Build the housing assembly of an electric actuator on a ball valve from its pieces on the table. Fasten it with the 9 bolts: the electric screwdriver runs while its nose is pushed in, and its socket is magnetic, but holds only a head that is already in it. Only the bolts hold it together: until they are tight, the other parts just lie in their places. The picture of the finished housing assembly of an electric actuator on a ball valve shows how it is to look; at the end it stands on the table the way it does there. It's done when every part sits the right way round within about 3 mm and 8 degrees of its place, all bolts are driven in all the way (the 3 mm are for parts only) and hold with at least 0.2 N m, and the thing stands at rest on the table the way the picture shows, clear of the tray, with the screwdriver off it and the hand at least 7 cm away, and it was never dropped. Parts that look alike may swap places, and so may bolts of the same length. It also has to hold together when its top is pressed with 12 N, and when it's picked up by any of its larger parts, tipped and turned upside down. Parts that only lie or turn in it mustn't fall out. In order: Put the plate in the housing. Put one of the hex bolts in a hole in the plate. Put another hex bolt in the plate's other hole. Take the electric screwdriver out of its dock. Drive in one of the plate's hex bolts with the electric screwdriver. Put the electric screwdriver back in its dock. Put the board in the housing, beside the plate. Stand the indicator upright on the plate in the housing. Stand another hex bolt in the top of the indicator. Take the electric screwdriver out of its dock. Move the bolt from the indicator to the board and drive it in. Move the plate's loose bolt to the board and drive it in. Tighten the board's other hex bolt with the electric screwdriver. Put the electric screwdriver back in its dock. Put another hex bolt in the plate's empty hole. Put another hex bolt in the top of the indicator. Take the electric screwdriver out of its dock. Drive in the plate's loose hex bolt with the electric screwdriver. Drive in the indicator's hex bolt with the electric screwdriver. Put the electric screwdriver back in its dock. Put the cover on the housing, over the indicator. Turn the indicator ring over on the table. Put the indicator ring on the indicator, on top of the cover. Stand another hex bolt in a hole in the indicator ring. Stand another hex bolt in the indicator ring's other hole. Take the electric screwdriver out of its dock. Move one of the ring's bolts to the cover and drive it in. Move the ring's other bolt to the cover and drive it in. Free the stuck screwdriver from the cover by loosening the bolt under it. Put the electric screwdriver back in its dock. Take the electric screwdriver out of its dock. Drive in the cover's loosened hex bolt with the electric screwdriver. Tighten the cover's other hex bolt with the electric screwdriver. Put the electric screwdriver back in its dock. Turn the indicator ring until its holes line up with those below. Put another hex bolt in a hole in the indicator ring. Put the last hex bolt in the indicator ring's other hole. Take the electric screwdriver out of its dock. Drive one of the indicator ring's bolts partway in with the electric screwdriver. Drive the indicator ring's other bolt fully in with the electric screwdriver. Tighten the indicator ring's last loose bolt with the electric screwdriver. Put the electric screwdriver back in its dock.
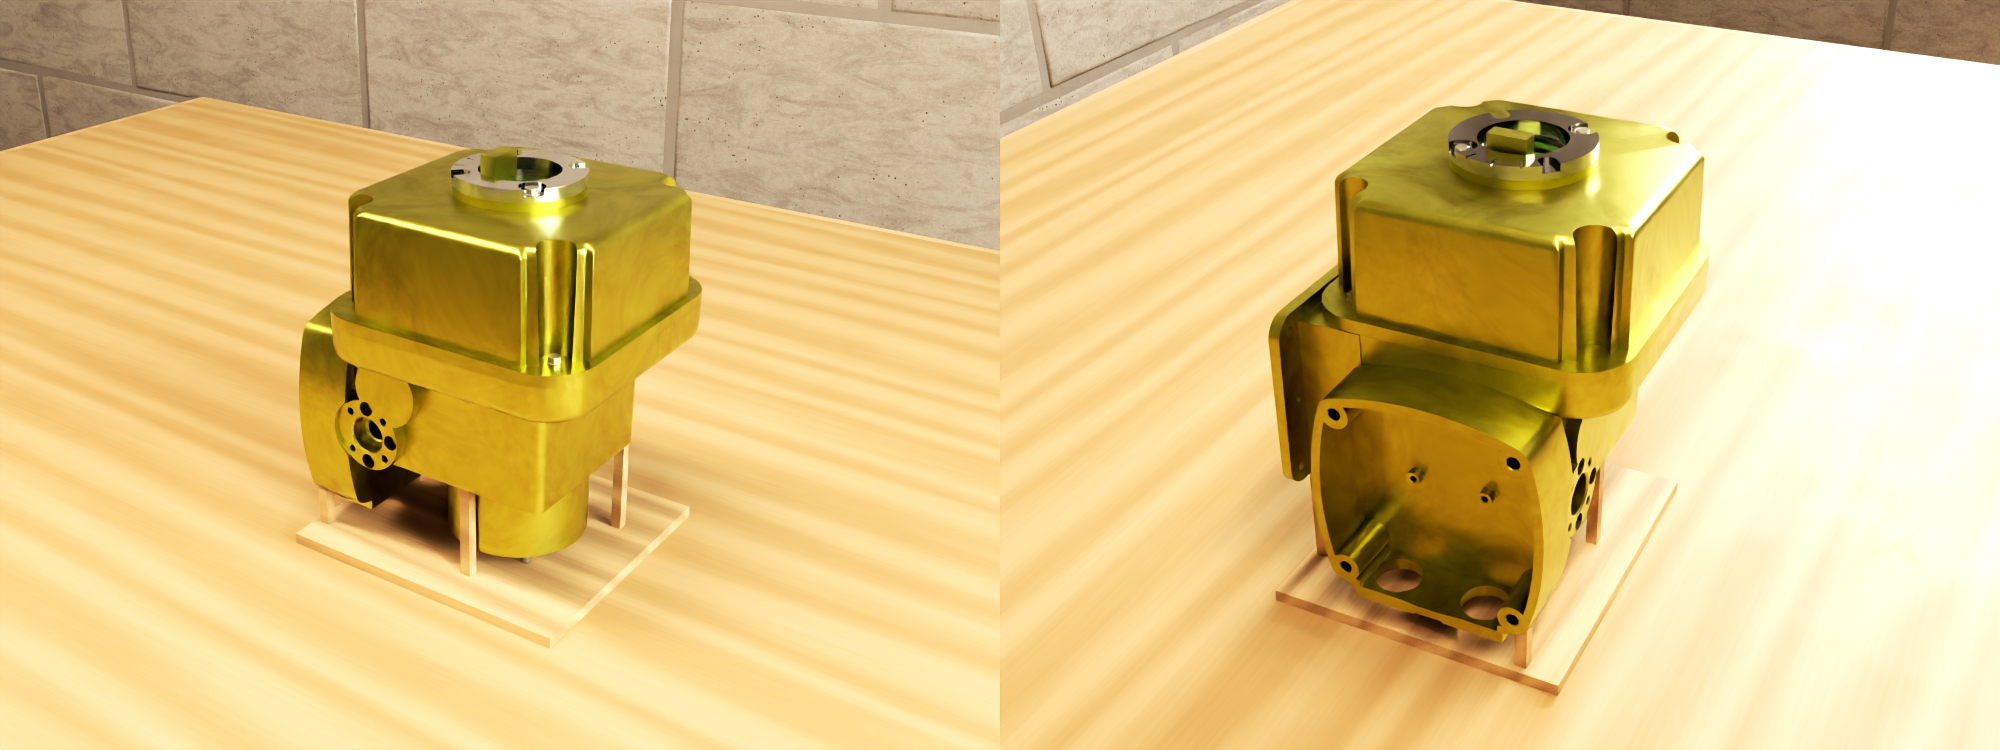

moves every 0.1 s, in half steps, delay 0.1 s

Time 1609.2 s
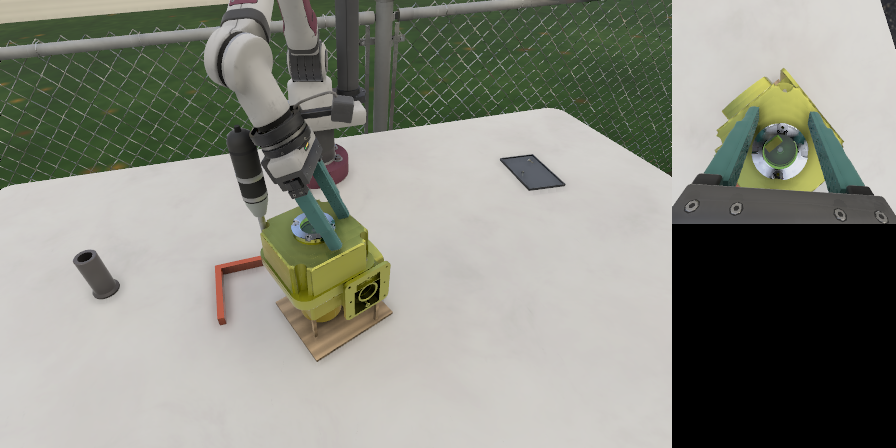C541 R498591351540591492481500402056

hold
hold
hold
hold
R500514500502500499500
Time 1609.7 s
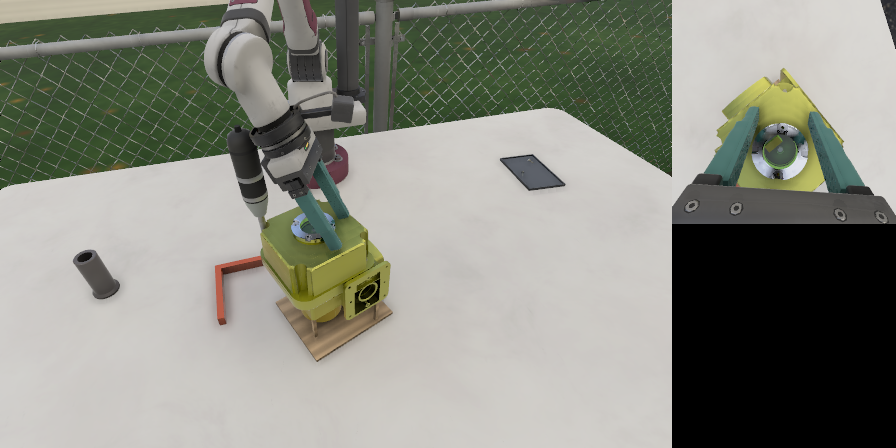C541 R498591351540591492481500402056

hold
R501514502501500497500
hold
R501514502502500499500
hold
